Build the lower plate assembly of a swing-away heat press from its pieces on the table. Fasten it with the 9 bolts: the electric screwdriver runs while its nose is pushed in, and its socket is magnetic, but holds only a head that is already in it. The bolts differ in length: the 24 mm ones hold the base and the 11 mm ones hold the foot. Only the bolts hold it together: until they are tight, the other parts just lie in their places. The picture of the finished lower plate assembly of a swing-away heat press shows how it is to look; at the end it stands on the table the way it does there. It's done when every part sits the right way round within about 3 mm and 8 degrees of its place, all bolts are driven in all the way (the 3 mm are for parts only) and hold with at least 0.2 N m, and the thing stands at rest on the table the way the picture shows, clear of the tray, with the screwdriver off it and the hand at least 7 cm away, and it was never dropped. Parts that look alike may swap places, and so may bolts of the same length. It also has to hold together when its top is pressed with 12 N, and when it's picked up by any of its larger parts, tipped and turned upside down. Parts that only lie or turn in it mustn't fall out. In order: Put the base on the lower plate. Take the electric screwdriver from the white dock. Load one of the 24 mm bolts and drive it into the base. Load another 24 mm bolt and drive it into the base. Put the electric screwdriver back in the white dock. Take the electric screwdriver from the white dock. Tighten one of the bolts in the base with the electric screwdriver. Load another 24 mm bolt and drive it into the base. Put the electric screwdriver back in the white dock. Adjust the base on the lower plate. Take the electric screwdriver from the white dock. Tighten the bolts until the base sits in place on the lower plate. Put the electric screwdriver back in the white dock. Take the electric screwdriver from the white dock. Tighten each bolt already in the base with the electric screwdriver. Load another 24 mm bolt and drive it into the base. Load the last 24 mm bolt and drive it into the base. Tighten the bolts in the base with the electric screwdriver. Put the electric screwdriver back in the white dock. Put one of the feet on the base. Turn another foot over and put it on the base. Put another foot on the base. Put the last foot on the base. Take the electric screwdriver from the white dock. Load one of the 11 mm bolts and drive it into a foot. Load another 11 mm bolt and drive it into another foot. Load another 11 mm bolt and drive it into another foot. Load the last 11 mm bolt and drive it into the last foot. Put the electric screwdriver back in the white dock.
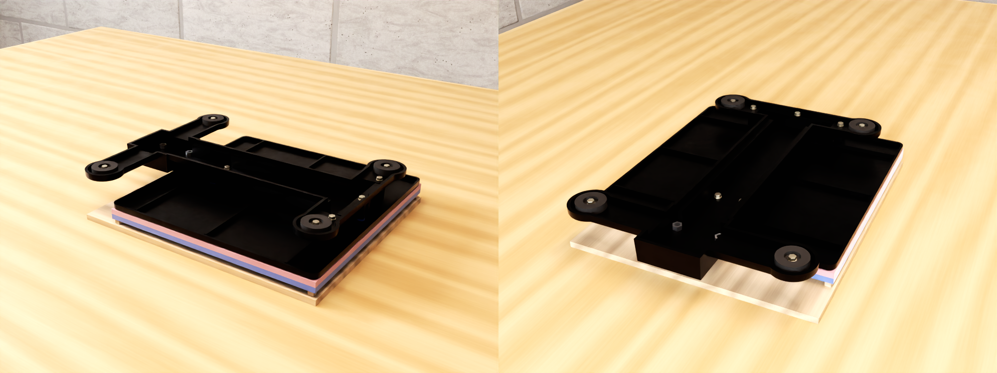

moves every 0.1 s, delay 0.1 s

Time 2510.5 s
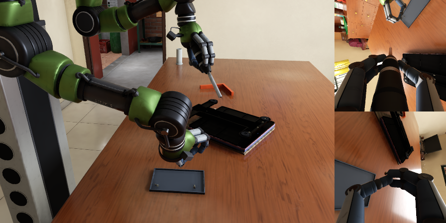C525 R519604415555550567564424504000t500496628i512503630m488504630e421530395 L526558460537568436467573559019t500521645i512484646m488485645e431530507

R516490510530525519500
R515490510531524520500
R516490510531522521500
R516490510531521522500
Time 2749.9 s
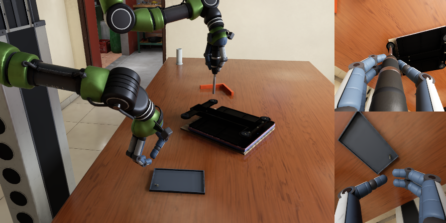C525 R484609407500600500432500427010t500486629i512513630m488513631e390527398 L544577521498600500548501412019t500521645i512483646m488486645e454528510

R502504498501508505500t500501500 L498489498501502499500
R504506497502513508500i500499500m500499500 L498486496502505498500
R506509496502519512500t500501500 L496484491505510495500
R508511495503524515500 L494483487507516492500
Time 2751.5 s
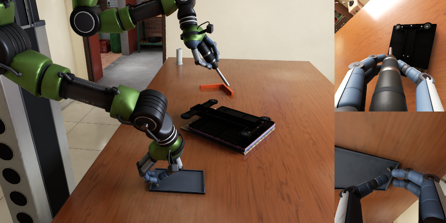C525 R488622404474596511408479466007t500487629i512511630m488511631e408530397 L535565493562578502442549435019t500521645i512484646m488486645e426530505

L487492465513548486500
L487492465513548486500
L487491466512548487500
L487491466512548487500
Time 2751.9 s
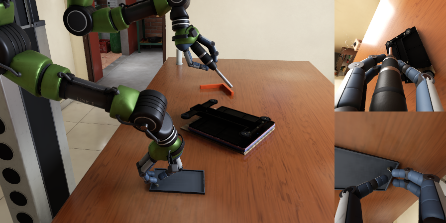C525 R488622404474596511408479466007t500487629i512511630m488511631e408530397 L532563482569569479428565478019t500521645i512484646m488486645e422529506

L488491466512549487500
L488491466512549488500
R499499500 L489491466512548488500
L490490467511547489500
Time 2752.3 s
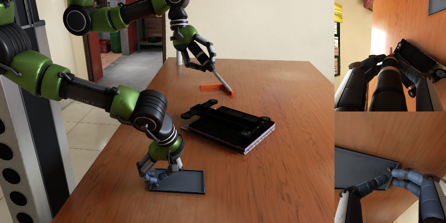C525 R488622404474596511408479466007t500487629i512511630m488511631e408530397 L529561472562565456435574518019t500521645i512484646m488486645e422529507

L491491471510542490500
L492492475509536492500
L493494481507528494500
L495496487505520496500
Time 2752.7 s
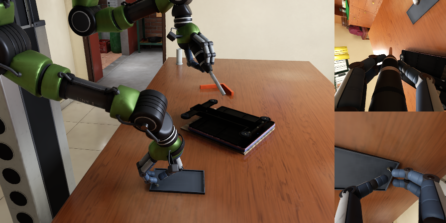C525 R488622404474596511408479466007t500487629i512511630m488511631e408530397 L526558462543566438460575552019t500521645i512484646m488486645e428530507

L496497492503512497500
hold
hold
hold
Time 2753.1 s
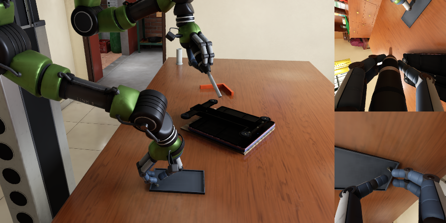C525 R488622404474596511408479466007t500487629i512511630m488511631e408530397 L525558460538566436468575558019t500521645i512484646m488486645e429530507

hold
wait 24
R499501500500501500500
R499503500500502500500
R499505500
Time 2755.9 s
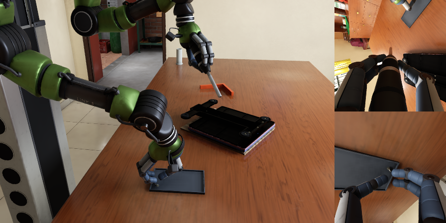C525 R488623404474596512408479466007t500487629i512511630m488511631e408530397 L525558460538566436468575558019t500521645i512484646m488486645e429530507

R499507500500503500500
R499507500
R499506500500502499500
hold
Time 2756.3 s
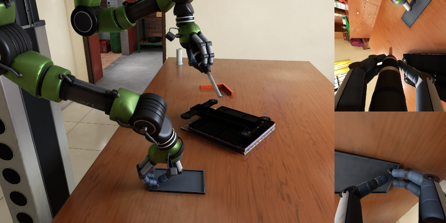C525 R488625404474596512407479469007t500487629i512511630m488511631e409530397 L525558460538566436468575558019t500521645i512484646m488486645e429530507

R499503500
R499503500
hold
R499502500
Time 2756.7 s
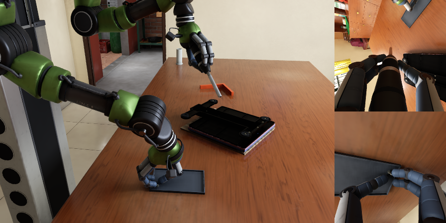C525 R488626404475596513407480469006t500488629i512511630m488511631e409530397 L525558460538566436468575558019t500521645i512484646m488486645e429530507

R499499500
hold
Rt500499501
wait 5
Rt500499501
hold
hold
Rt500501500i500499500m500498500
R499501500t500505500i500495500m500495500
hold
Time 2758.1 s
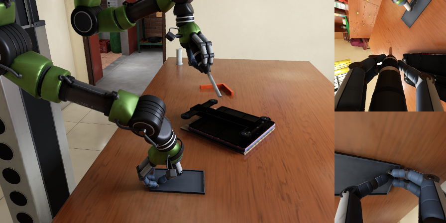C525 R488626404475596512407480469004t500489630i512510630m488510631e409530397 L525558460538566436468575558019t500521645i512484646m488486645e429530507

R499502500t500505500i500495500m500495500
Rt500501500i500499500m500499500
Rt500502498i500498499m500498499
R499501500t500503498i500498499m500497499
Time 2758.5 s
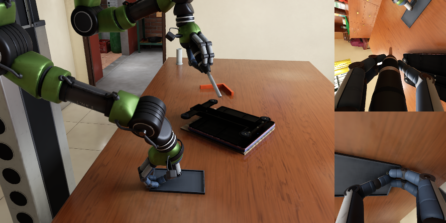C525 R488626404475596512407480469000t500494629i512506630m488506630e409530397 L525558460538566436468575558019t500521645i512484646m488486645e429530507

Rt500504498i500497498m500497498
hold
R499499500t500503498i500497499m500497498
R499497500
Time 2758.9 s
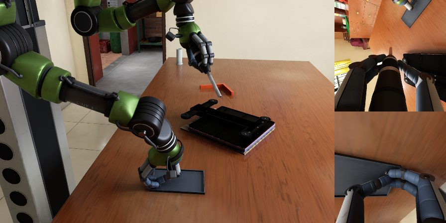C525 R488626404475596512407480469000t500496628i512505629m488504630e409530397 L525558460538566436468575558019t500521645i512484646m488486645e429530507

R499495500
R499492500t500503499
R500490500
R499488500
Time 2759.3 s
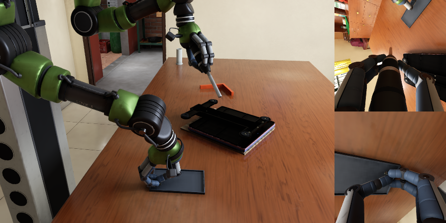C525 R488624404475596512407480469000t500496628i512505630m488504629e408530397 L525558460538566436468575558019t500521645i512484646m488486645e429530507

R499487501m500497499
R499486501
R499489501
R499493500t500503498i500497498
